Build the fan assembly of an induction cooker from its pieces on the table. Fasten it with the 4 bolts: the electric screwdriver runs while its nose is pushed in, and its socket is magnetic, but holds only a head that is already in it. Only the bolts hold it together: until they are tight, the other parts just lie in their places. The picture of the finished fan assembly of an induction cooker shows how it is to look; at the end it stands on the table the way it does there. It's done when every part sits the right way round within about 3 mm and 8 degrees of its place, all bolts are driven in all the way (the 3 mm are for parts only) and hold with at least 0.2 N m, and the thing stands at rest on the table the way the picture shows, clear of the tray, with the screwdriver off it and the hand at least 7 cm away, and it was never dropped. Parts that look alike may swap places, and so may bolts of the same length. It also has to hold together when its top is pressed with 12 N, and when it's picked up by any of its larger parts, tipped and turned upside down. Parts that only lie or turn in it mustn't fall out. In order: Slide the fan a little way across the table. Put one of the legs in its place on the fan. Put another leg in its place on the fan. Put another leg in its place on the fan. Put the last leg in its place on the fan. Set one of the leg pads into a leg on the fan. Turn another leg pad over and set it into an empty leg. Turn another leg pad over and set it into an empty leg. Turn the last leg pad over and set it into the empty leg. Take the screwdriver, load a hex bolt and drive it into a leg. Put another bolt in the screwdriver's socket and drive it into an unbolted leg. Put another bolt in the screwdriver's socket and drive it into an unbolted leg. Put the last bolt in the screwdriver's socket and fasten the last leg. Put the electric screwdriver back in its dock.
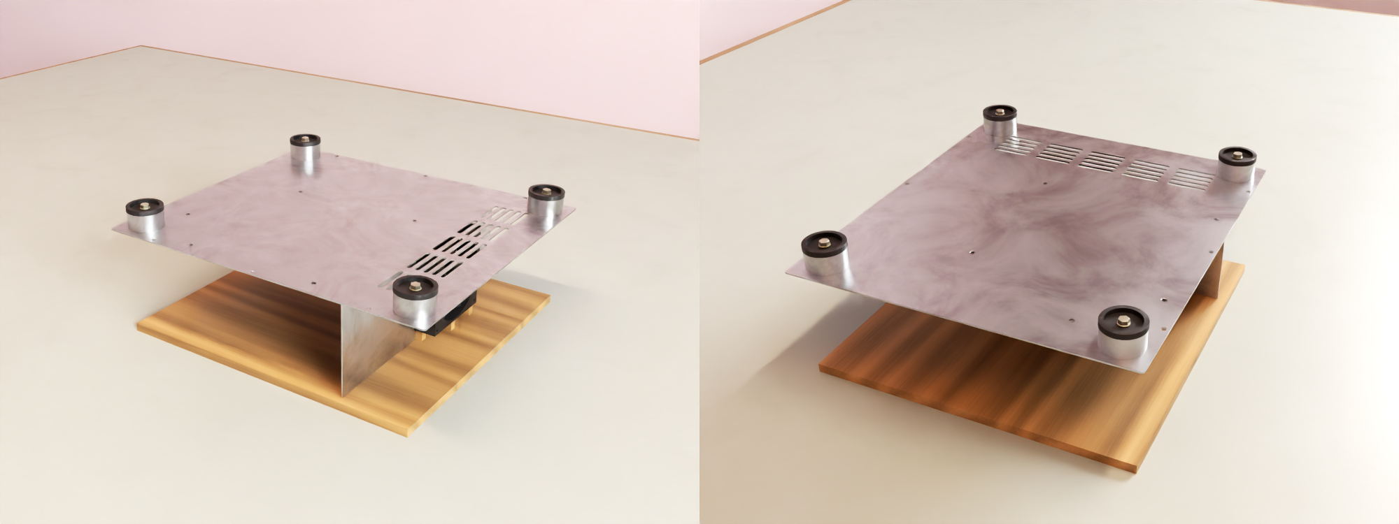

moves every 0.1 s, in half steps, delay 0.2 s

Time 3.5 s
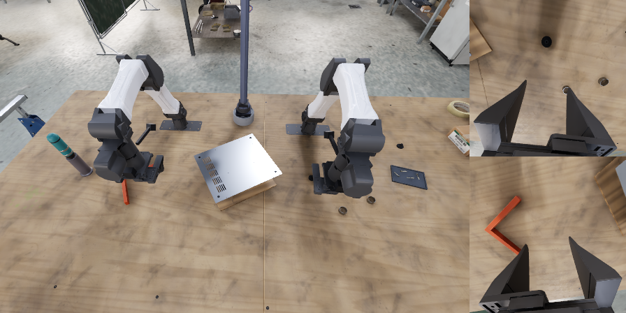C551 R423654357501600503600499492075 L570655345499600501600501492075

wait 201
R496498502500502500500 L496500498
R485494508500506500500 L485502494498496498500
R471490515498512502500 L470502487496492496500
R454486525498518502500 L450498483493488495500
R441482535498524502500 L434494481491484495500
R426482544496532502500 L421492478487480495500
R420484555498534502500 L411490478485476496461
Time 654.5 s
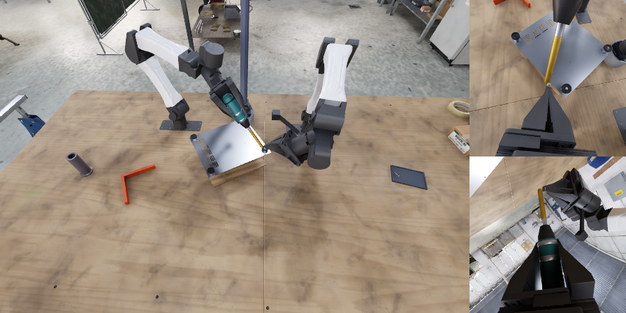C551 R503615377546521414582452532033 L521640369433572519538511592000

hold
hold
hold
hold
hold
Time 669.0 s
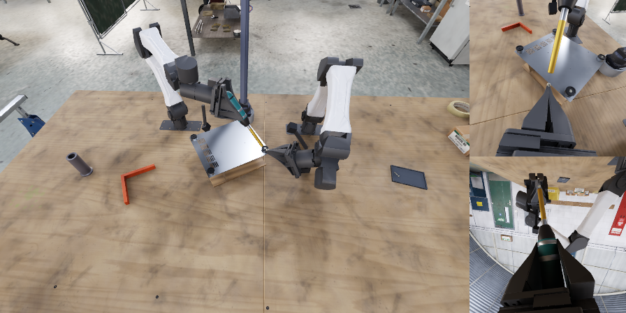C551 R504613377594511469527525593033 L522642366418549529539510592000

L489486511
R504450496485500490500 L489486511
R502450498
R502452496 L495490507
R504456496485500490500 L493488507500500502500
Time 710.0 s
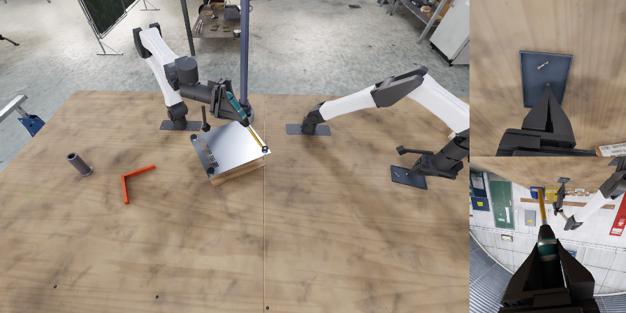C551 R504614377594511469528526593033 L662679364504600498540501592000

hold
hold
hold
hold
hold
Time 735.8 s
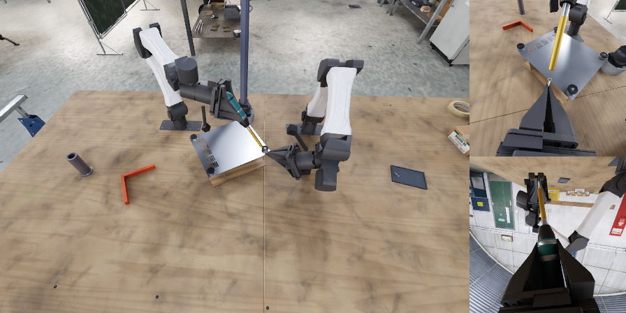C551 R504614377594511469527525593033 L522644366418549528538511592002

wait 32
R504448498 L494492505
L493492507498500500500
R504450498483500490500 L491490511
L491488511
L491490511498502500500
R504446496483498488500
R504450498485498490500 L495492507
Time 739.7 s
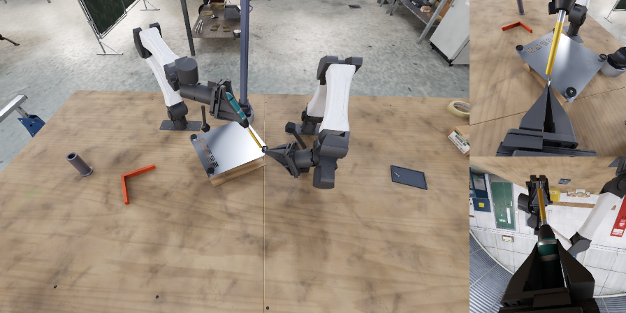C551 R504614377594512468528525593033 L521642367418550528539511591002

R506458497487498489500 L495488507500500502500
R504464496489500491500 L493484507500500504500
R506470497489500493500 L493482507501500506500
R504472498489500493500 L495482507501500506500
R504470496 L497486508
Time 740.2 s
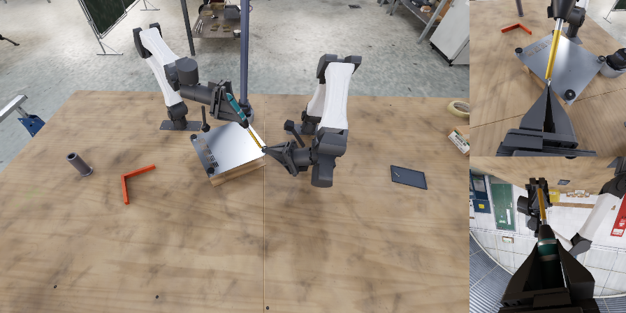C551 R504616377594514469528524593033 L520641368418549529539512591002

R504466496489498491500 L497492508500500504500
L494494505502500504500
R508460497487498491500 L492494499
L491494495
hold
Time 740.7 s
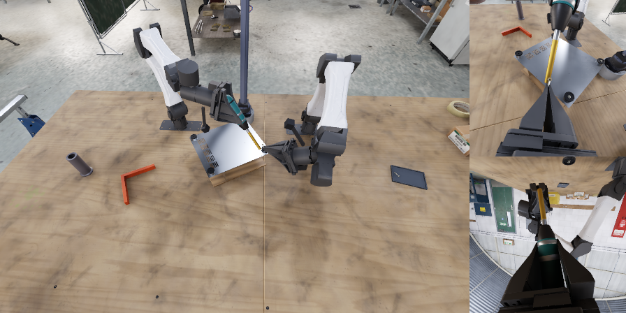C551 R503617378594515469527523593033 L519640369417547529539512591002

L494496497
L494498501
L496500504
hold
L496500504
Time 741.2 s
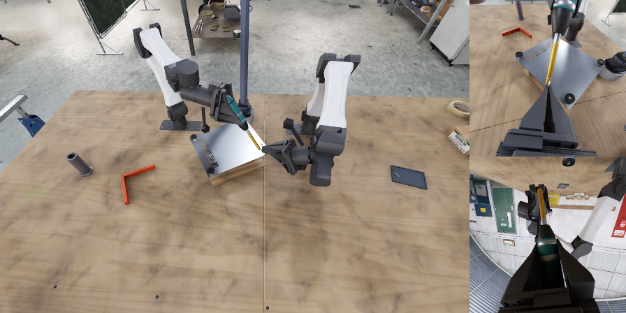C551 R503617377594516469528522593033 L519640368417547529539512591002

L494498499
L491498495
L492498497
hold
L496498500498500498500
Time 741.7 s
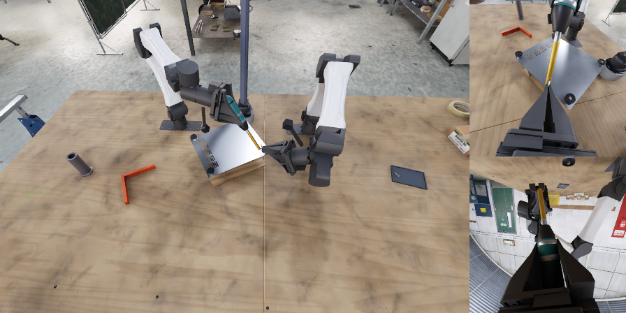C551 R503617377594516469527522593033 L518641368417547529539512591002

R505452493 L498498502495498494500
R508450495485500488500 L498496502493498487500
R508448497 L500492502488498481500
R508444495486504483500 L500490502488498479500
R508440497488506479500 L502488498485496477500
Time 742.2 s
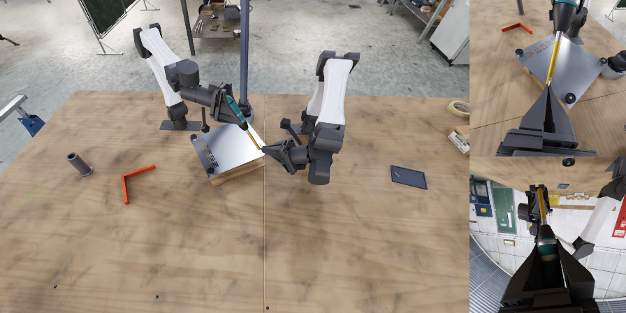C551 R503617377594516468528522593033 L518641369420554527539511592002

R506440499491512477500 L502488498486496479500
R504440500495516474500 L500488498488498483500
R504438500501522472500 L500492498491500489500
R504438500505526469500
R504438500506528467500 L500494500
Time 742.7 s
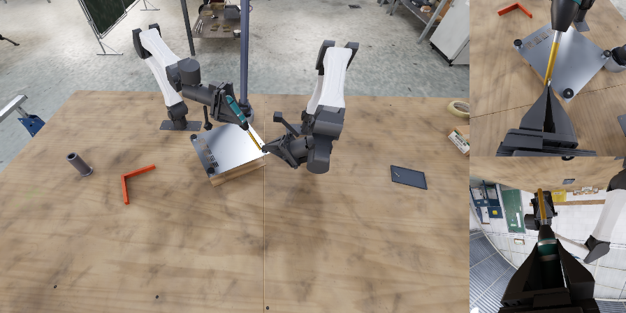C551 R504617377590512458541511591033 L519640369429567521539512591002

R502442500506528467500
R502442500509528469500 L500494500
R502444502509530469500 L500496500498500500500
R504442500511530469500 L500496500
R506440499510530467500 L500496500500500500500
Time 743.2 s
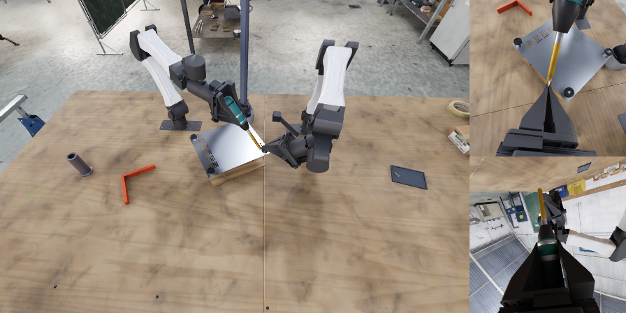C551 R503617377578512438563489577033 L519640368429568520538513591002

R508436497510530467500
R510430495508530465500
R509428493510530463500 L498496500
R508430495510530463500 L500496500
R508434495510530465500
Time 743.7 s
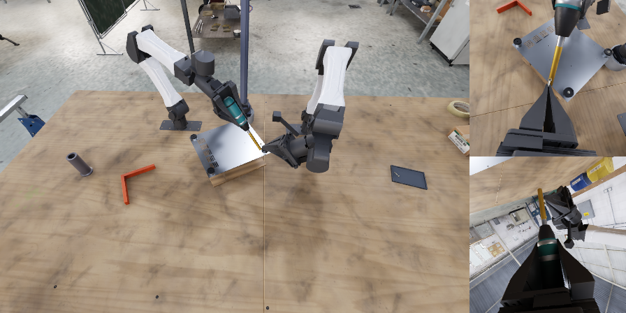C551 R503618377561517423578468554033 L519640369429568521539512591002

R510434495510530465500
R509430493504524467500 L502500498498500498500
R507420491495514468500 L506508495497498494500
R505414491487506471500 L507514493497498492500
R507410491485504469500 L511520493497498490500
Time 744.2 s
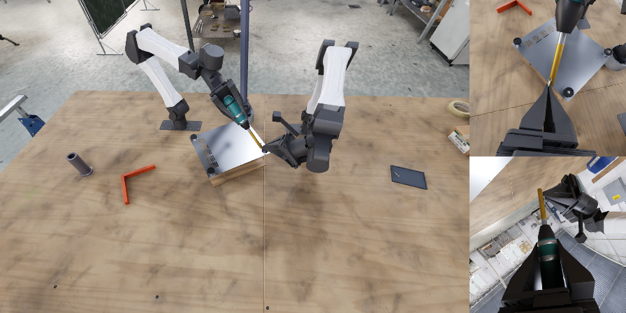C551 R503616377546522414582453532033 L519640368430568520538512592002

R507406493 L511518493
R509406493483502470500 L508514495499498494500
R510408495483502470500
hold
L504510502502500496500
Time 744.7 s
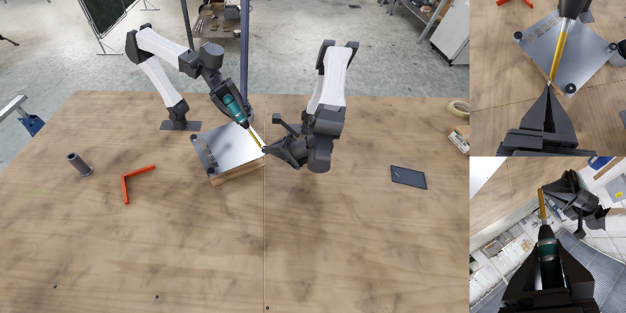C551 R502616377546522414582453532033 L520642367432571518538513592002

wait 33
R507420493485502471500 L504508502
R508436495487502477500 L502504502500500498500
R508442497488500481500 L502504500502502502500
R503438494488496483500 L508508499505502506500
R505438493484492486500 L508510499509502509500
R508440495483486490500 L508510497512502515500
R511442493479482492500 L506508497512504521500
R513446491477478496500 L508504497513504523500
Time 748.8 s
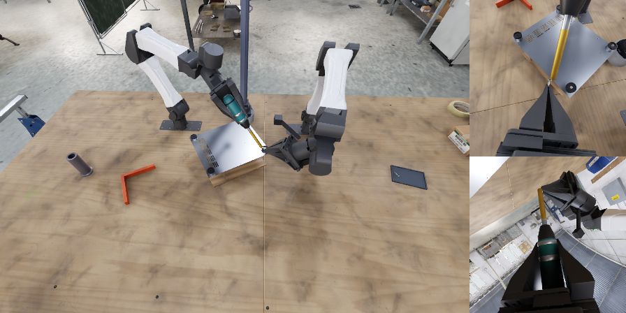C551 R503616377549522416582456536033 L521643367429568521538512592002

R515446490474474499500 L506500497510502521500
R515446490472472499500 L504498496508500519500
R513446491470472497500 L503496494508500517500
R511446491470472497500 L504498496507500513500
R509446491468472500500 L502498496
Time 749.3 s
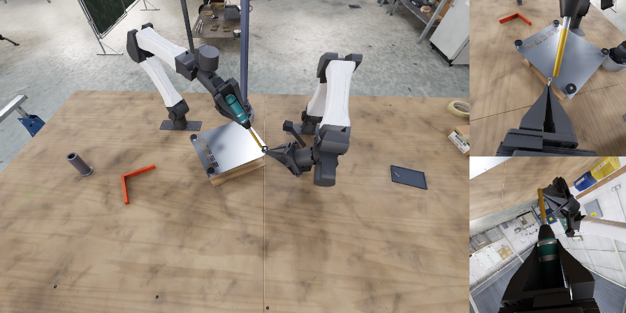C551 R504616377564521426576470557033 L522643366420554527539512591002

R509444491466472498500 L499496494503498506500
R509442491463472496500
R509440491461472496500
R507440491461472496500
R505442493459474496500
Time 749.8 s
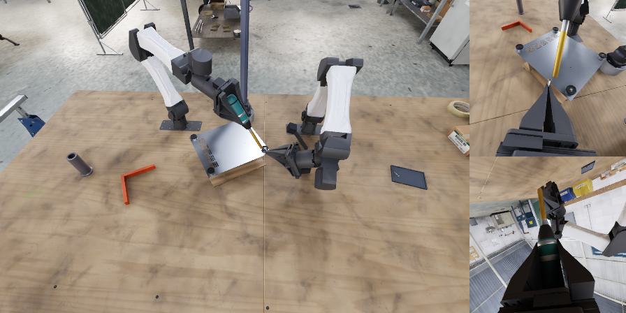C551 R505616377578519440562489578033 L523643366418550528538511592002

R503442494459474496500
R504442496459474494500 L502498496
R502442496461478492500
R502444496463480492500 L500500498500500502500
R502446496465482492500
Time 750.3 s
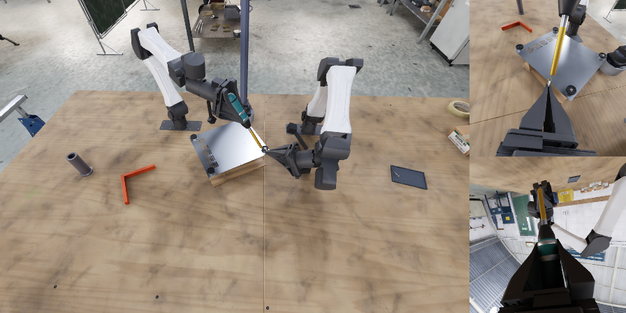C551 R505615377589515456543509590033 L523643366418550528538511592002

R502446496467484492500 L502500496
R502446496471488489500
R502448496473490489500 L500500498
R502450496475492489500
R502450496477494490500 L502500498
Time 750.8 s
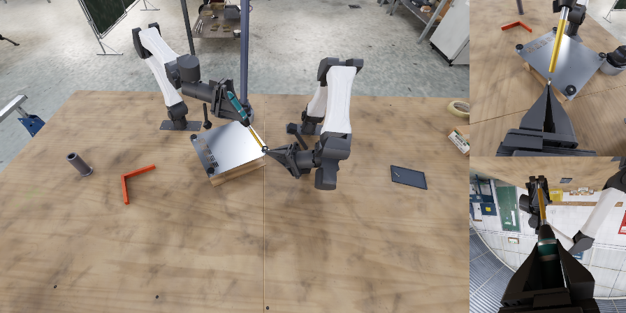C551 R504614377593512466531521593033 L523643366418550529539511592002

R502450496479496490500
R501450494479496488500
hold
hold
hold
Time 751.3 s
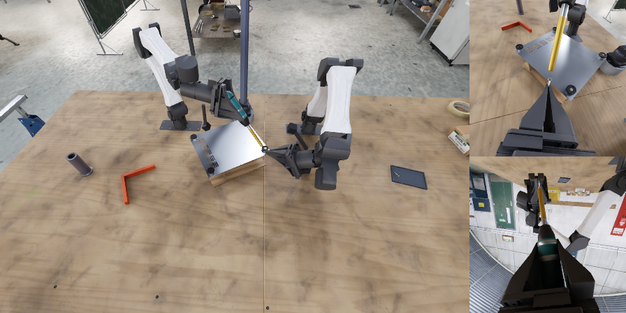C551 R504613377594511469528525593033 L523643366418550529539511592002

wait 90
L498496500
R504450498 L490490503498502500500
L488486503
R502450498483500490500 L486484504496502500500
L488482501494500501500
hold
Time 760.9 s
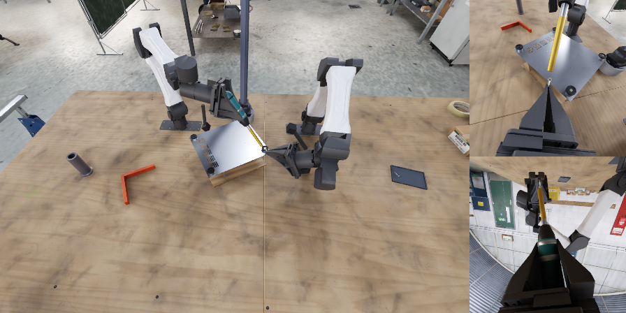C551 R504613378594511469528525593033 L522643367419550530539510591002

R504450496485500488500 L494484499
R504456496487500489500 L494484501496500502500
R504462496487500491500 L492482503498500504500
R504470496489498493500 L492480505501500506500
R501474494491500495500 L493480509501500508500
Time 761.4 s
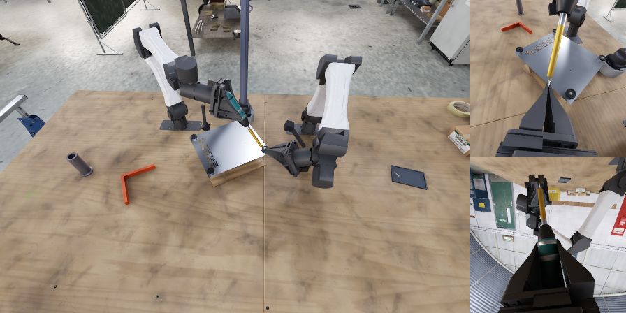C551 R504614377594512468528524593033 L520641367419550529539511591002

R504476496 L493480511
R504476496
L490478505501500510500
R503476494 L488478501503500510500
L484478498
hold
L484478502
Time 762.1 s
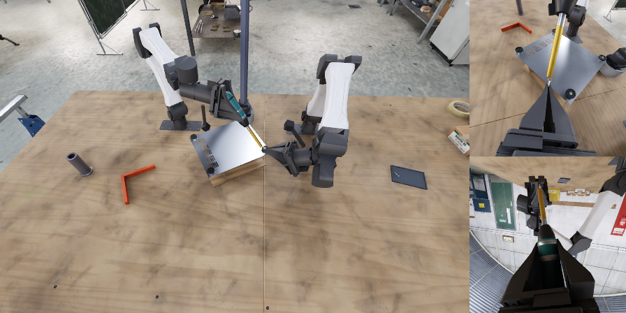C551 R504614378594512468528524593033 L520641367418550529539511591002

L487478507
L487478511
L489480513
L489480511
L487480506
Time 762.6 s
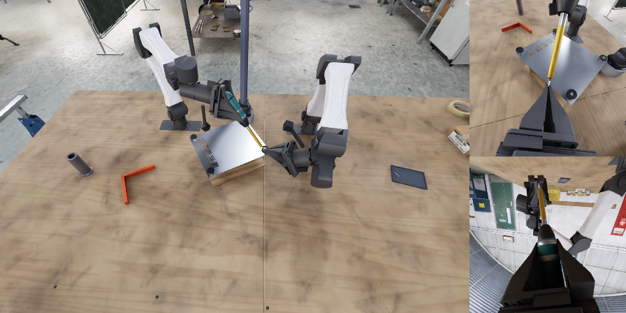C551 R504614378594512468528524593033 L520642368418550529539511591002

L486478502
L488480503
L490480503501500508500
L490480505499500506500
R506476495 L493480507498500500500
R506472495 L495478507493498493500
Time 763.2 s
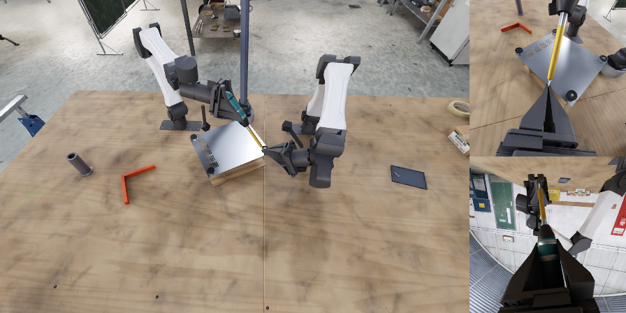C551 R504614377594512468528524593033 L519642367419551529540512591002

R506470495491502493500 L495476507491498487500
R506466495493504489500 L494474505488496485500
R506462497494508485500 L492472505490496485500
R506460497496512482500 L493472507490498485500
R504460500500518480500 L491472509493500489500
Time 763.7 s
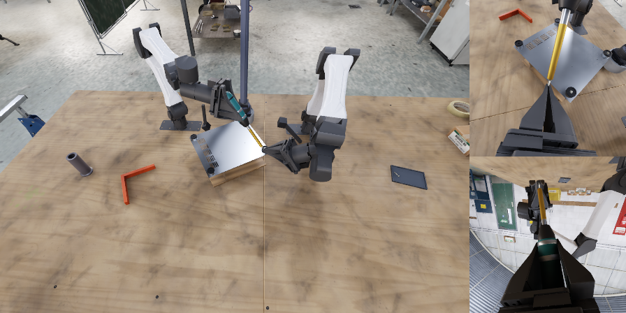C551 R504614377593511466531521593033 L520641367426564523538511592002

R504458498505522475500 L489472509496500496500
R504458498509526473500 L489474509498500502500
R504458498511528473500
R504458500513528472500
R504458500515528470500 L487476509
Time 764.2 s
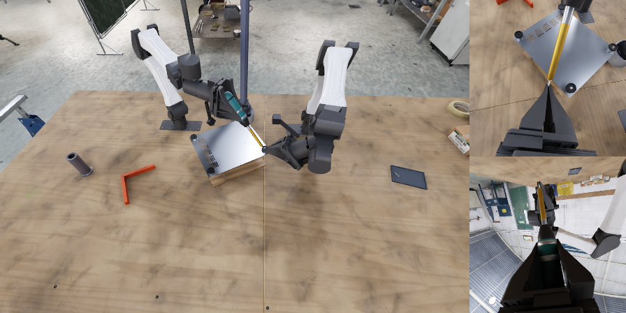C551 R504613377585508448553501585033 L520641367432571519538511592002

R502460500515528470500
R504462500515528472500 L487478507
R506464499515528472500 L487476507
R506466499517528472500
R508464499517526472500 L487474509501502510500
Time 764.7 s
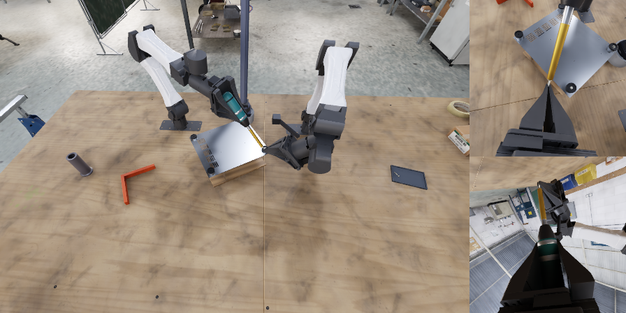C551 R503613377571509431570480569033 L520641367433571519538511592002

R508464501519526472500
R510462501519526472500
R510462501517526472500
R510462501517526472500 L489478507
R510456501511520473500 L490482505501502506500
